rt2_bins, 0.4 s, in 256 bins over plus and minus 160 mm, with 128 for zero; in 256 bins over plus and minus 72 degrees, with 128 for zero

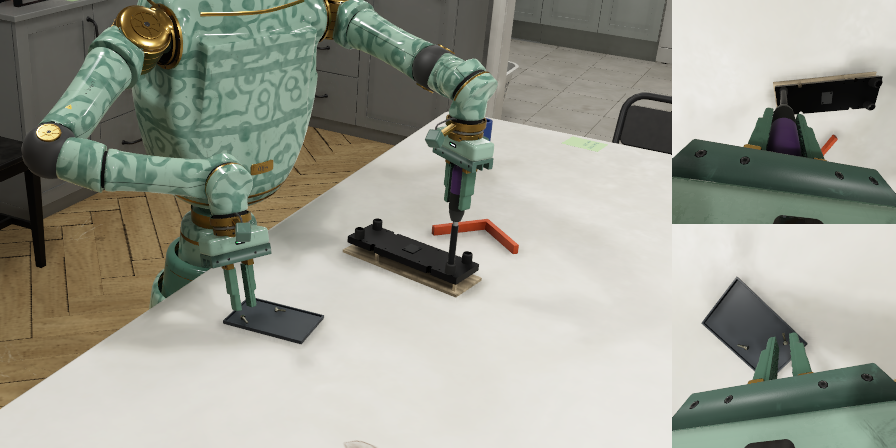R 482 -294 42, 30 -4 -95, -16 -99 -1, 17. L 619 78 185, 0 0 -100, -99 17 0, 31. Base. Camera 1615 -1150 851, -66 62 -42, 67 74 5

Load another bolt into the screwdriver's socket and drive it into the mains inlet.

0 128 128 128 128 128 128 216 127 128 127 128 128 128 254 128 128 128
